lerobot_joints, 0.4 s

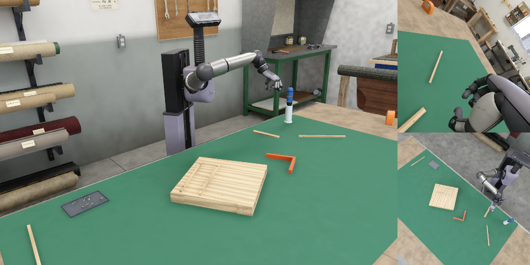R joints 128 55 72 108 -99 -80 66, 517 -170 245, 0 1 -100, 98 -22 -1, 10, tips 14 23 90, 15 55 92, 5 36 62, -9 34 55. Torso joints 659. Base. Camera 744 -1768 654, -35 86 -37, 93 36 -4
{"j1.pos": 128.2, "j2.pos": 54.5, "j3.pos": 71.7, "j4.pos": 108.4, "j5.pos": -98.5, "j6.pos": -80.0, "j7.pos": 65.6, "grip.pos": 12, "thumb_x.pos": 14.1, "thumb_y.pos": 23.4, "thumb_z.pos": 90.4, "index_x.pos": 14.7, "index_y.pos": 55.4, "index_z.pos": 91.8, "middle_x.pos": 5.1, "middle_y.pos": 36.3, "middle_z.pos": 62.1, "ring_x.pos": -8.6, "ring_y.pos": 33.8, "ring_z.pos": 55.3, "t1.pos": 658.7, "forward.pos": 0.0, "left.pos": 0.0, "turn_left.pos": 0.0}

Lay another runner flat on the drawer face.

{"j1.pos": 119.2, "j2.pos": 46.0, "j3.pos": 65.5, "j4.pos": 98.0, "j5.pos": -108.1, "j6.pos": -85.4, "j7.pos": 92.1, "grip.pos": 12, "thumb_x.pos": 14.1, "thumb_y.pos": 23.6, "thumb_z.pos": 89.9, "index_x.pos": 14.1, "index_y.pos": 55.0, "index_z.pos": 91.2, "middle_x.pos": 5.1, "middle_y.pos": 36.3, "middle_z.pos": 61.7, "ring_x.pos": -8.6, "ring_y.pos": 33.8, "ring_z.pos": 55.4, "t1.pos": 661.1, "forward.pos": 0.0, "left.pos": 0.1, "turn_left.pos": 0.0}
